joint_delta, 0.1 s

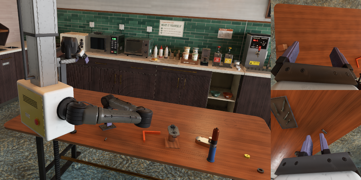R joints 79 37 -89 127 78 -90 -76, 391 -105 108, 3 2 -100, -24 -97 -3, 24. L joints 110 59 -74 101 77 -100 51, 547 382 449, 56 14 -82, 26 -97 0, 94. Torso joints 241. Base. Camera -618 -1152 867, 73 60 -33, 64 -76 6

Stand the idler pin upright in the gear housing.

R489508473518472514369500 B500500500
